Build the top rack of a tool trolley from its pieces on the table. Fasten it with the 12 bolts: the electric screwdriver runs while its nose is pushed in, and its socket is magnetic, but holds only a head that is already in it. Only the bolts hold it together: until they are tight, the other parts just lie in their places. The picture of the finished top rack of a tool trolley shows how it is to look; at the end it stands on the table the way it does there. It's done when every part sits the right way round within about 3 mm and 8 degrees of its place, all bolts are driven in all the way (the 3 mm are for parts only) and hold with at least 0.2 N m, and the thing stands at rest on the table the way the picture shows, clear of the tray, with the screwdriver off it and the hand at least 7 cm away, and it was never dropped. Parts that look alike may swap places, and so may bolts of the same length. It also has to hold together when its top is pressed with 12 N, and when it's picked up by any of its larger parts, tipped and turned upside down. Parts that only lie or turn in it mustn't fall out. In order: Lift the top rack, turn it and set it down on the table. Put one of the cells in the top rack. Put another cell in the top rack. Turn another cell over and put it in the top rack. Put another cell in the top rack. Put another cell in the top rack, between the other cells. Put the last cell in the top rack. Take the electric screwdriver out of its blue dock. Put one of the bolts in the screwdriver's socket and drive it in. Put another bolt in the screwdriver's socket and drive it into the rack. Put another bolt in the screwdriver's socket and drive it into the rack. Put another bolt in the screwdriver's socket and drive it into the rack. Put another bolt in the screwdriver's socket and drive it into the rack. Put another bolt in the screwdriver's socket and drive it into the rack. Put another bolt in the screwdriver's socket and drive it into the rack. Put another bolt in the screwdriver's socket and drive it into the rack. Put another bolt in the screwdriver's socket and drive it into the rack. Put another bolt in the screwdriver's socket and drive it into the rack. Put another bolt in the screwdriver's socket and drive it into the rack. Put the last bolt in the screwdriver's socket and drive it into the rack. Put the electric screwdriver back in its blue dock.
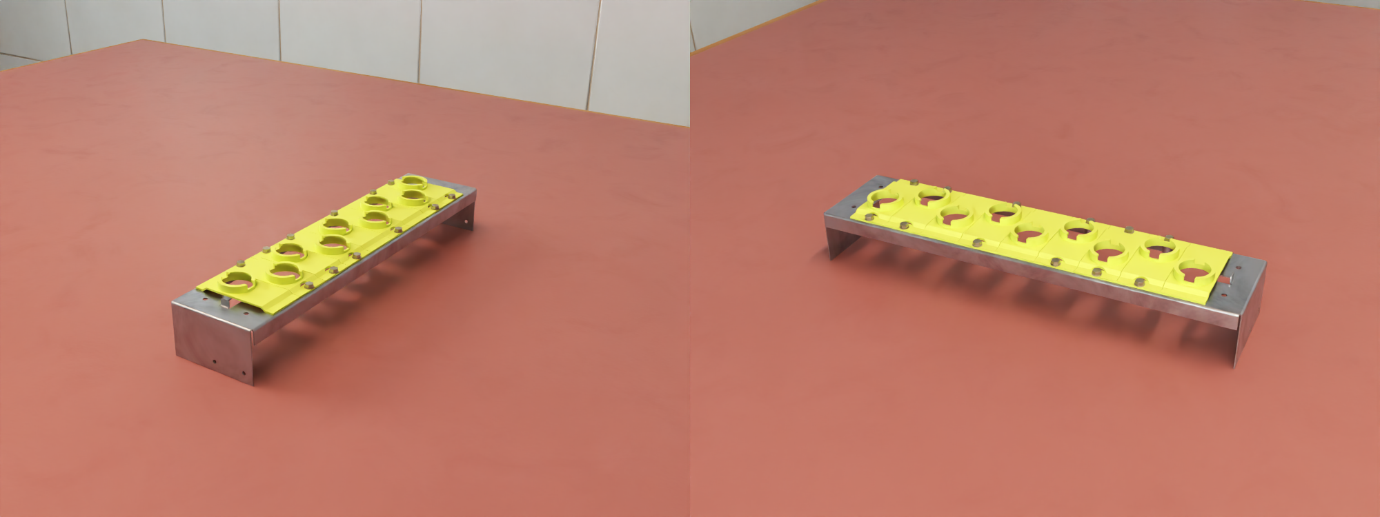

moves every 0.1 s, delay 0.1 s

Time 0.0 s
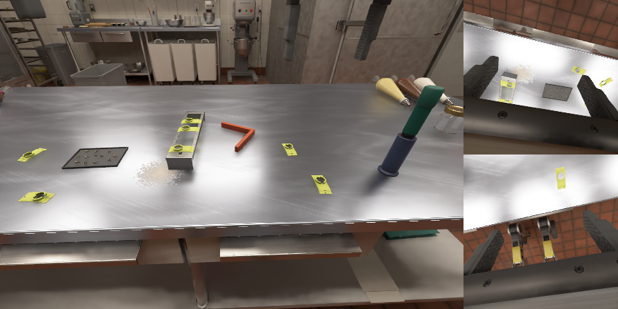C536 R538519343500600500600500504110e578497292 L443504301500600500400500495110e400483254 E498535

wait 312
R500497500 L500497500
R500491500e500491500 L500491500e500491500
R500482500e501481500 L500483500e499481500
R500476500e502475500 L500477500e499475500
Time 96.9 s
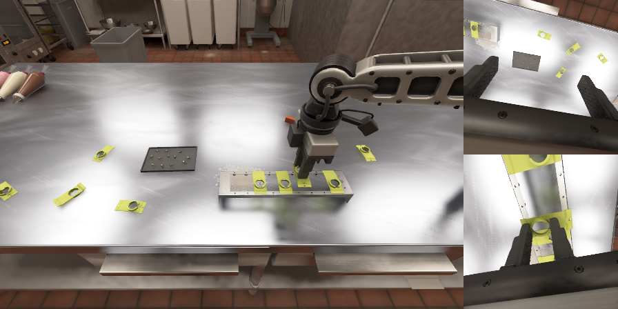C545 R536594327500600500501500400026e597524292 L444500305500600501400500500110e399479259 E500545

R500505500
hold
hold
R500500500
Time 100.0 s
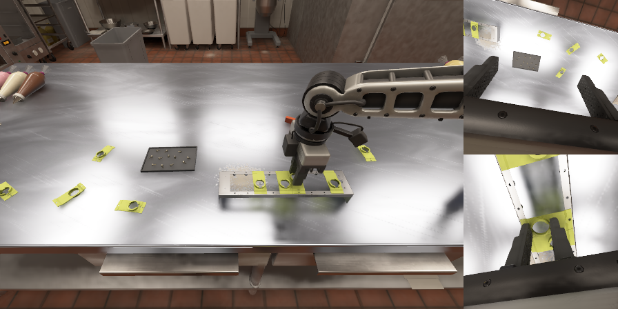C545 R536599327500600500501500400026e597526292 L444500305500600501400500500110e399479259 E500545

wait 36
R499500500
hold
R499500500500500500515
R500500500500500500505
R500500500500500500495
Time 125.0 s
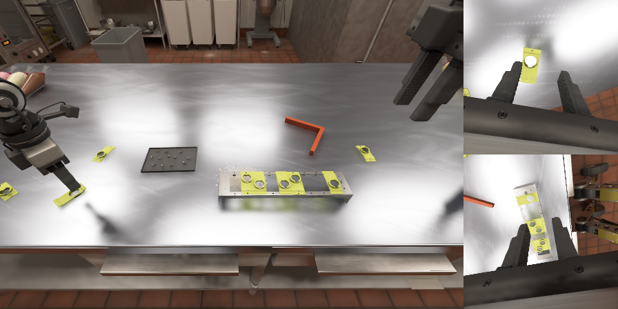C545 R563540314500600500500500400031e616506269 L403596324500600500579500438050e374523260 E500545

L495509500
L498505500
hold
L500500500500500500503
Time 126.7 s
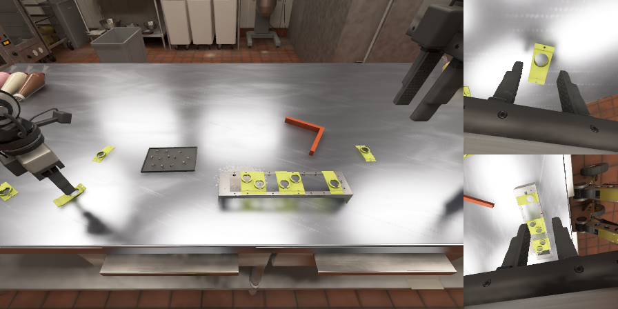C545 R563540314500600500500500400031e615506269 L400599324500600500580500440048e374524260 E500545

L500502500
L500505500500500500495
L500510500
L500514500
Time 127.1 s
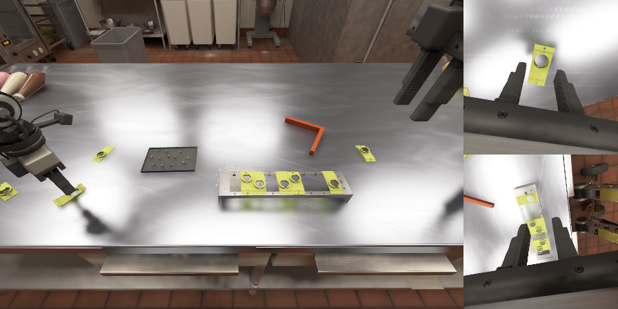C545 R563540314500600500500500400031e615506269 L400601324500600500580500440039e374525260 E500545

L500514499
L499512499500499500500
L500510500
L500508500
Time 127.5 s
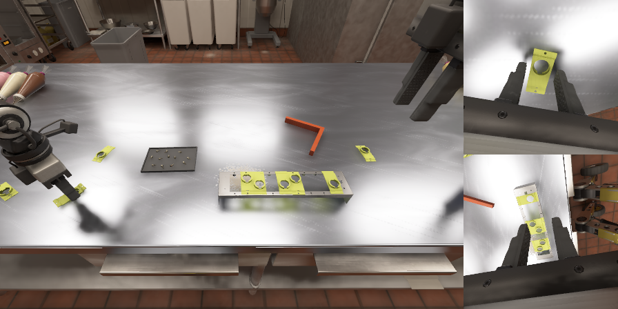C545 R563540314500600500500500400031e615506269 L400606324500600500581500441039e375526262 E500545

L500506500
L500504500
hold
hold
L500501500500500500495
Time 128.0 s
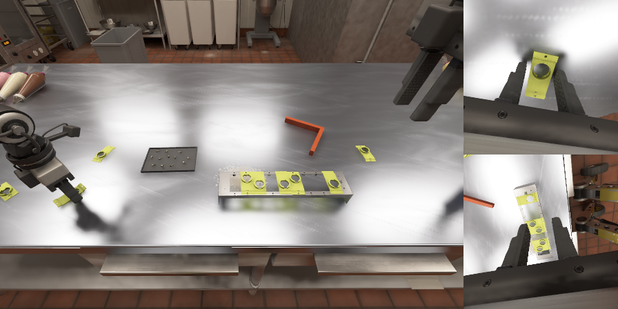C545 R563540314500600500500500400031e615506269 L400608324500600500581500441039e375526262 E500545

hold
hold
L500501500500500500495
hold
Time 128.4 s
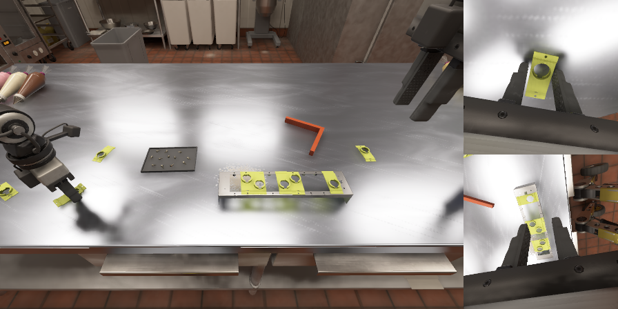C545 R563540314500600500500500400031e615506269 L400608324500600500581500441034e375526262 E500545

L500501500500500500495
hold
L500501500500500500495
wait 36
R500498500 L500499500
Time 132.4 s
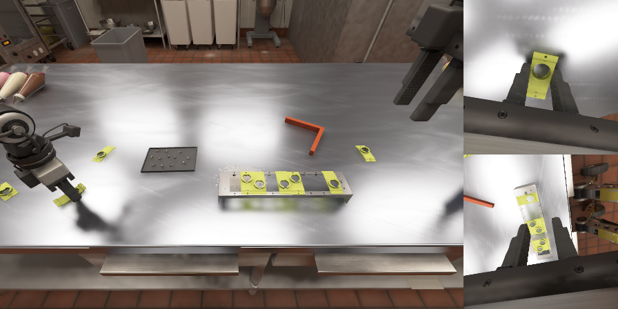C545 R563540314500600500500500400031e615506269 L400608324500600500581500441028e375526262 E500545

R500495500 L500496499
R499491500500501501504 L502490500500501499500
R496488500499504503500 L505484500500501498500
R492490501498509506508 L512481500501501495500
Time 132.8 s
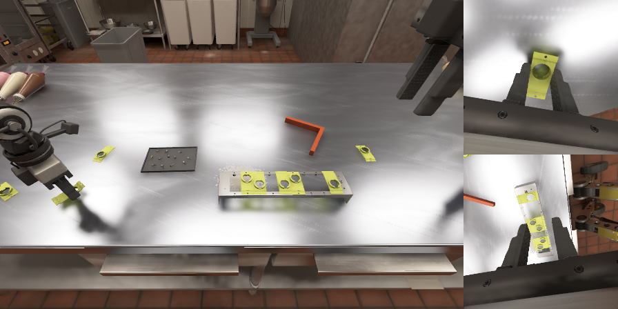C545 R563537314497600500497499400035e615505269 L401604324501600500580499440028e374526261 E500545

R487495502496515510500 L522479500501502491500
R482502502494520515504 L531480500501503487500
R477510503493526519500 L540483500501504483500
R474515504492529521500 L546484500502505480500
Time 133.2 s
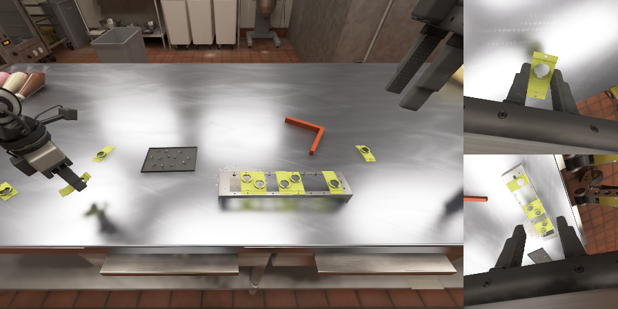C545 R555537315475597496469488406043e616507269 L414595324520598501576485437028e374525259 E500545

R473516505490529522500 L548484500502506479500e501499502
R474516505487528522500e508514491 L548484500502506479500
R474515505485527522500 L548483500502505479500
R473514505482525522500 L549483500503505478500
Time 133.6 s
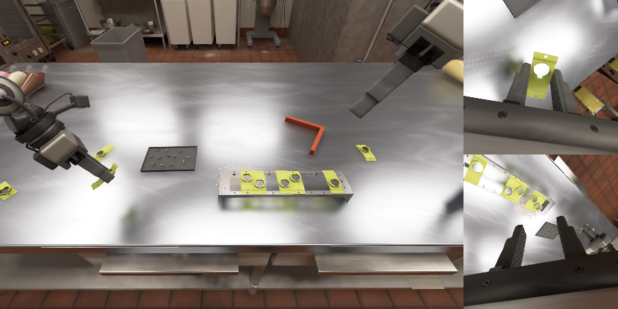C545 R541547317443582496442457431043e618517265 L434591322550587501563465430028e373528259 E500545

R474515505480523522500 L549482499503505478500e503502508
R474514505478522522500 L548482499503504479500
R475514505476520522500 L547482500504503479500
R476514505475518522500 L546482500504503479500
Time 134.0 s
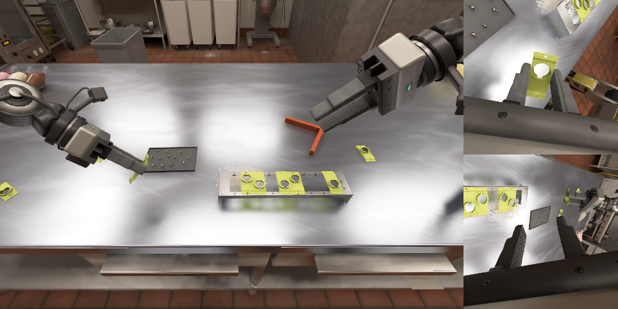C545 R531550320418557496446420473043e621521266 L457580324575566501544451424028e376528265 E500545

R476513505473515521500 L546482500505503479500
R476513504472512522500 L546481500506502479500
R477513505471510522500 L545481500505502479500
R478511505473508520500 L545480499505502479500e511518516
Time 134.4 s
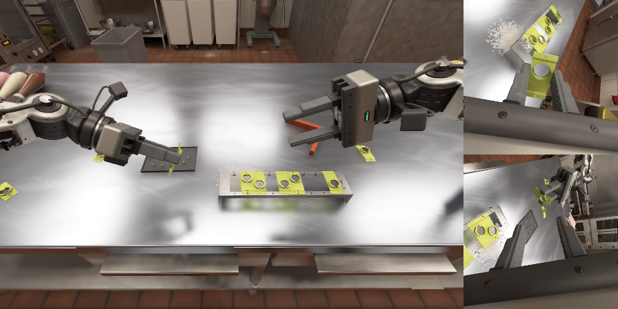C545 R521556322403525496475405520043e619530270 L478572323592539501524446419028e379534271 E500545

R477509505476507518500 L545480500506502478500
R478508504481505514500 L542482499505502480500
R481506503488504509500 L536485499504501483500
R484503501493502505500 L528487500504501486500
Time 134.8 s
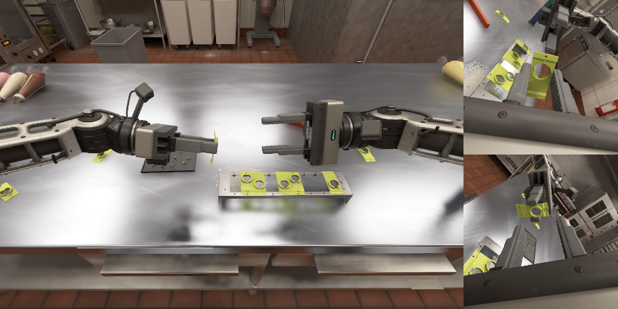C545 R511560324400503500497412548043e615540275 L496564323599510500506448415028e386546278 E500545

R489501500497501503500 L519491500503501490500
R493500500 L511495500501500494500
hold
L501499499
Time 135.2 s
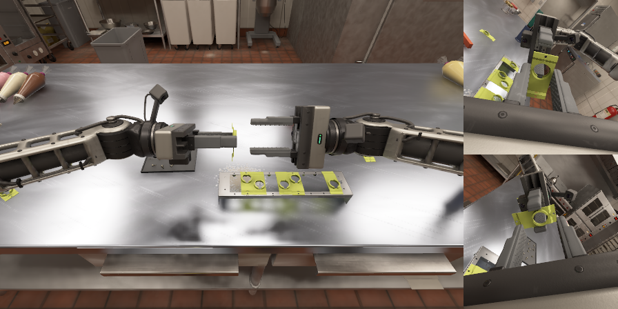C545 R508560324400500501500414551043e614541276 L502561323600500500500450413028e389551280 E500545

hold
hold
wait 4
R500500500500500500494
R499500500
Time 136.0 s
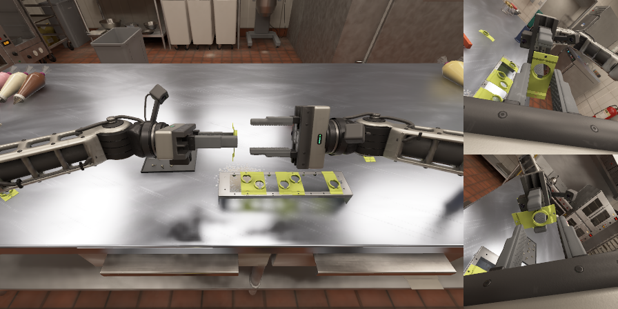C545 R508560324400500501500414550043e614541276 L502561323600500500500450413028e390551280 E500545

R497500500
R493500500
R490500500
R489500499
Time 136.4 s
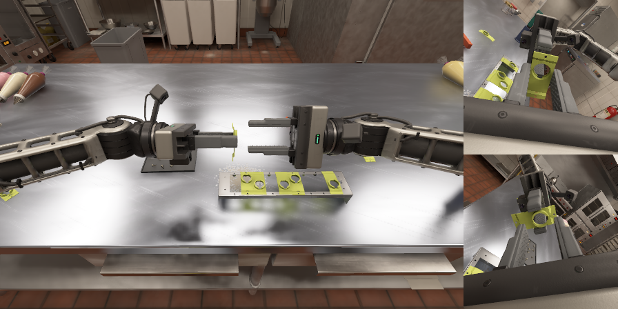C545 R506560324400500501500414550037e613542277 L502561323600500500500450413028e390551280 E500545

R490500499500500500503
R492500500
R493500500500500500495
R495500500
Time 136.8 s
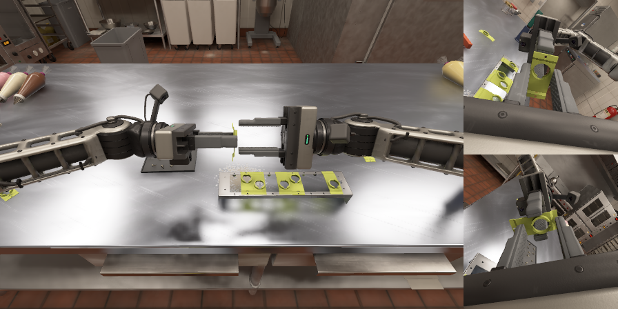C545 R502560324400500500500414550040e611543279 L502561323600500500500450413028e390551280 E500545

R497500500
R498500500
hold
R500499500500500500495
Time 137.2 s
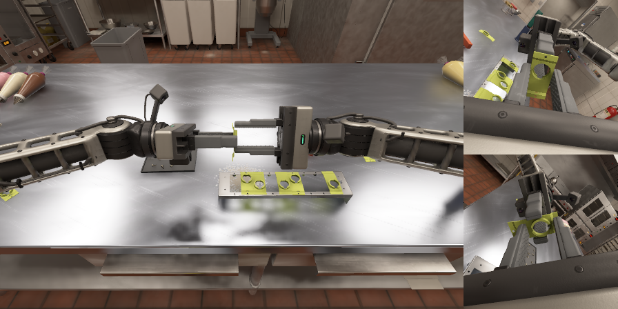C545 R500560324400500501500414551035e611543280 L502561323600500500500450413028e390551280 E500545

hold
R500500500500500500495
hold
R499500500500500500495
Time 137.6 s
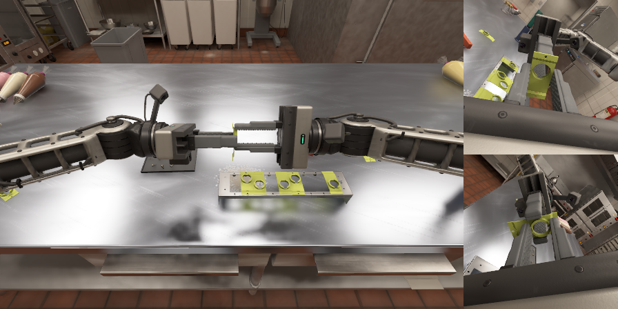C545 R500560324400500501500414551026e611543280 L502561323600500500500450413028e390551280 E500545

hold
R500500500500500500495
hold
R500500500500500500504
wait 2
L500500500500500500514
hold
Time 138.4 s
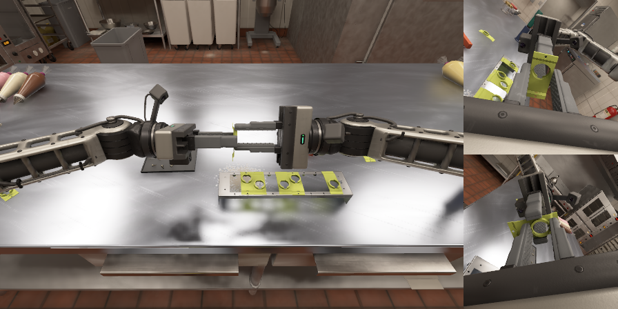C545 R500560324400500501500414551025e611543280 L502561323600500500500450413039e390551280 E500545

hold
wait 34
R502500500499501499500 L498500500
R506501500498501498500 L494500500
R513505501496501494500 L487500500500501501500
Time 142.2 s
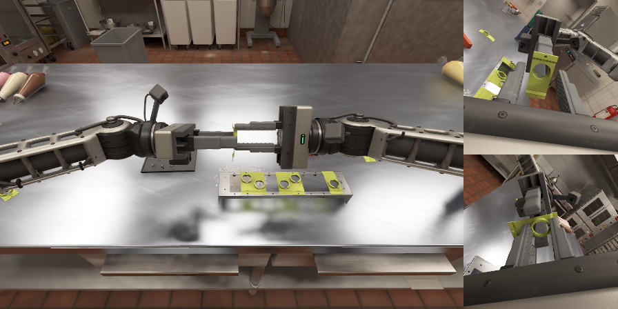C545 R501560324400501501500414551025e611542280 L501561323600500500500450413042e389551280 E500545

R519510502493503488500 L480499499500501503500
R524514503488504481500 L473497498500500508500
R528518503484506475500e506452494 L468495497500500515500
R531520503482507471500 L464492496500500523500e481458484
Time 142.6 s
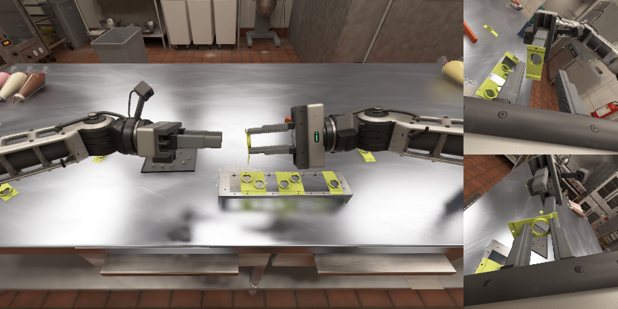C545 R510565325403524505485424564025e615528276 L491560322600509499504450413042e382541274 E500545

R533521503481508469500 L461489494500501530500
R534522504481511468500e489457500 L459488494500501534500
R534520504483513467500e487465502 L457485494501500536500
R535522504485515467500e486473505 L455486494500500537500
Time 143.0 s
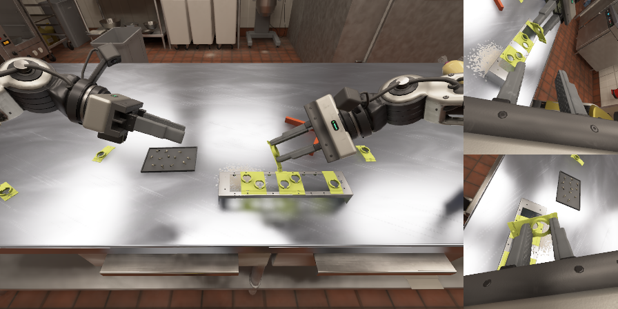C545 R523573326421561505468452582025e613512275 L476556320589546499522456413042e378528268 E500545

R535521504487517467500e485477508 L454485494500500537500
R536519504489519468500e484483510 L454484494500500537500
R536518504491519468500e483491513 L453482493500500537500
R532518503493517471500e483498516 L456482493499500535500
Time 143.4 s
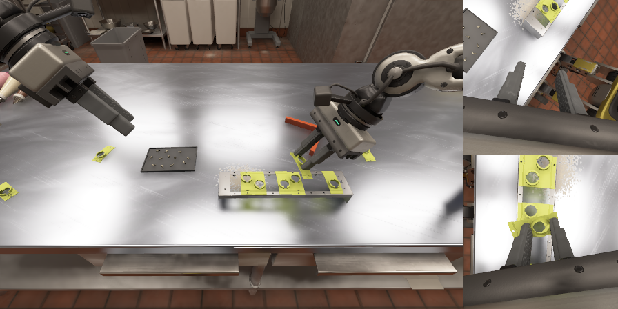C545 R539582328460592505477485596025e607503278 L455549318551586500543475413042e378515266 E500545

R526517502494514476500e485504518 L462483494499500531500e511474505
R518517501495510483500e490509515 L471487495499501524500
R510515500497506490500e495513511 L480491496499501516500
R505512500499503495500 L489495498500501509500
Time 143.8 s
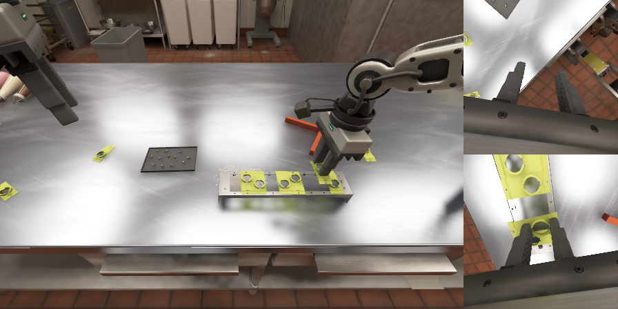C545 R551590329498600500497500600025e601505285 L437541315505600500550498413042e383504268 E500545

R501508500e502510503
hold
R500502500
hold
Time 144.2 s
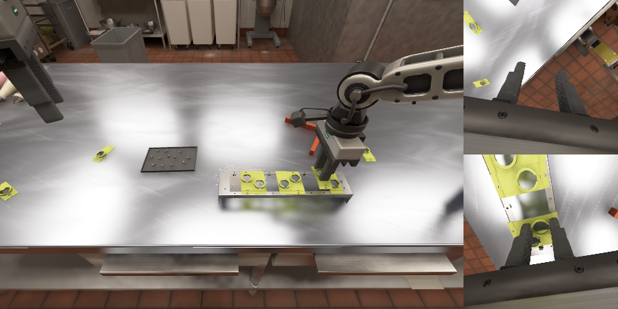C545 R552593329501600500499500600025e602508286 L436540315500600500550500413042e383503268 E500545

hold
hold
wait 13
R500501499e502505500
R500503498
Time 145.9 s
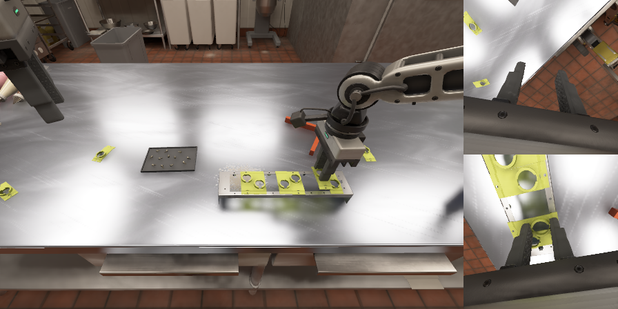C545 R552593329500600500499500600025e602509286 L436540315500600500549500413042e383503268 E500545

R499506499500501500500e503509501
R499507499
R500506500
R500505500
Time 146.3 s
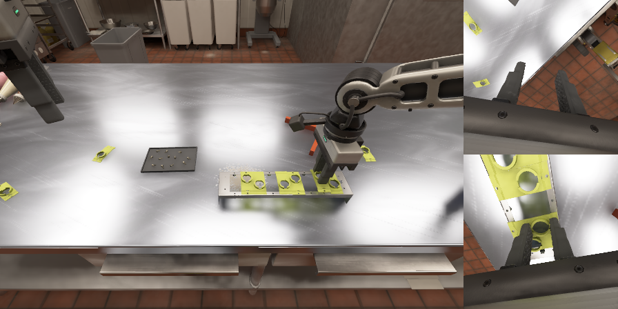C545 R552596328501600500499500600025e603512287 L436540315500600500549500413042e383503268 E500545

R500504500
hold
R501501500
R502501500
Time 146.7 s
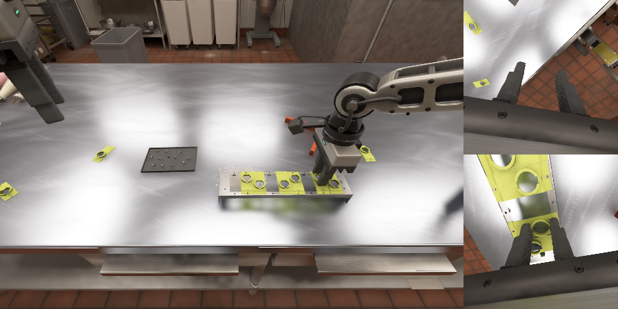C545 R552597328501600500499500600025e603512287 L436540315500600500549500413042e383503268 E500545

hold
L500500500
R501501500
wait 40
R501500500
hold
hold
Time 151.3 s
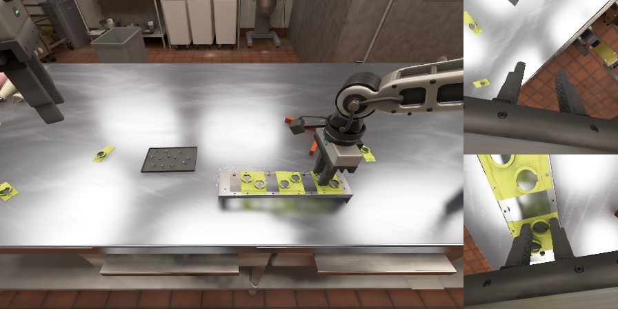C545 R552597328500600500499500600025e603512287 L436540315500600500549500413042e383503268 E500545

R501500500500500500514
R501500500500500500506
R500500500
hold
R499498500 L500499500
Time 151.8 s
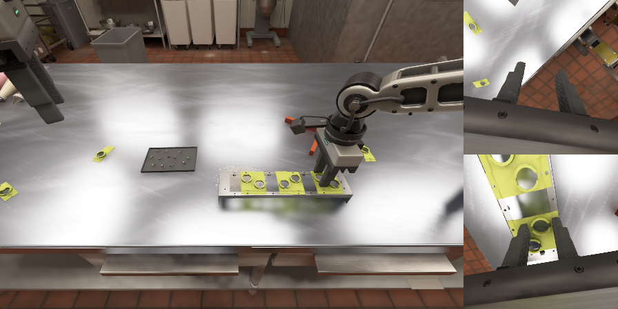C545 R553597328500600500499500600031e603512286 L436540315500600500549500413042e383503268 E500545

R500495500 L500495500
R501489500 L499491500
R502482498 L496490500500499500500
R503474496 L490492501500498500500
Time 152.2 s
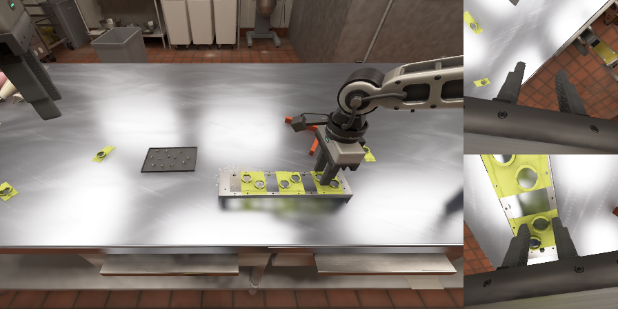C545 R553594328500600500499500600031e604511286 L435538315500600500550500413042e383502268 E500545

R504466493 L482500502500497500500
R506461491 L474510504500495500505
R508458489 L467520505499493500500
R509456488 L462526505500493500497
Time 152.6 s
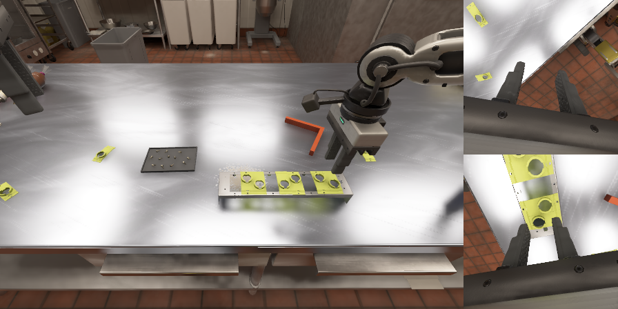C545 R555580325500600500499500600031e607506280 L428538316500600500554500416048e381505265 E500545

R509457487 L461530505500493500500
R509456487 L461530506500493501500
R510456488e505487481 L461530507500492501500
R510458489 L462530506500492500500e493513486
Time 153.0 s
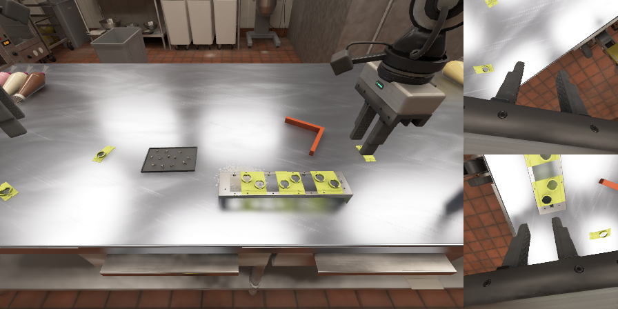C545 R559558319500600500499500600031e613500269 L409553319500600500564500423045e374516257 E500545

R508462490 L462530505500493500500
R506470492500500500500 L462529506501493501505
R505480494 L461530506501493501500
R503488496 L461530506500493500500
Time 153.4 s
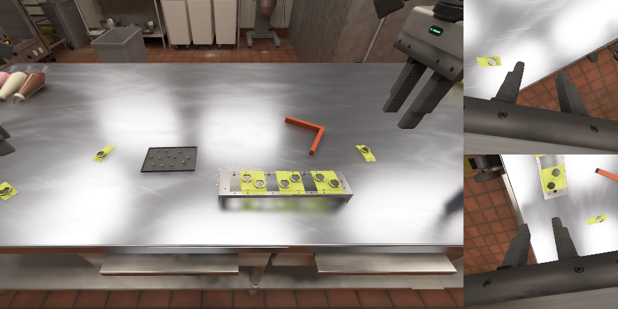C545 R562543315500600500499500600031e613497265 L394564321500600500571500430046e372520253 E500545

L462531506500492500500
L462531505500492500500
L462530505500493500500
L463529505501493501500
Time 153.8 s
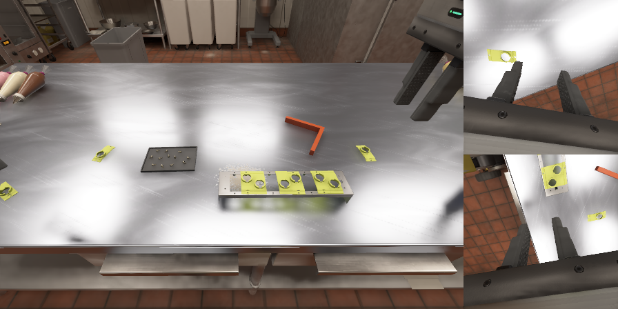C545 R563540314500600500499500600031e614496264 L376578323501600499579499439050e371524252 E500545

L466529505501493501503
L470528505500494500500
L478524504500496500495
L486519503501498501500
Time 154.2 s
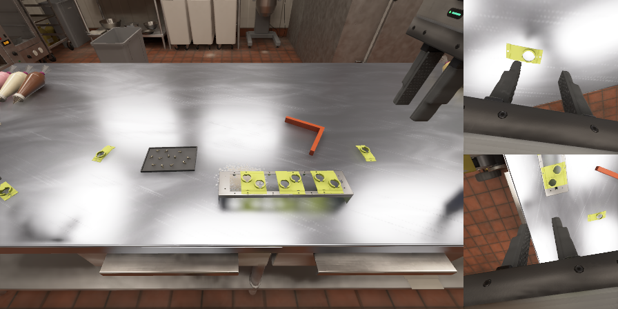C545 R563540314500600500499500600031e614496264 L361591326500600499585499447053e372526255 E500545

L494513502501499501500e502499505
L499508501
hold
L500501500
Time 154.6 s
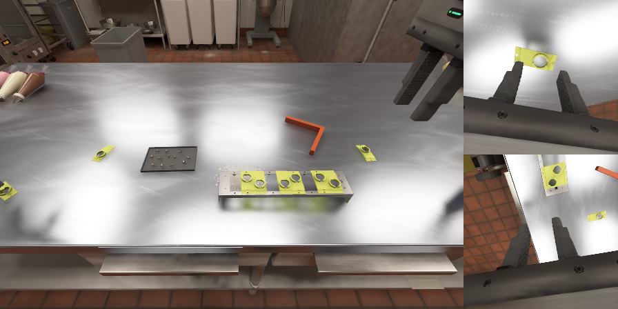C545 R562543313500600500499500600031e613500263 L356600324500600500586500450048e372529256 E500545

hold
hold
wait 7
L500502500500500500495
L500504500
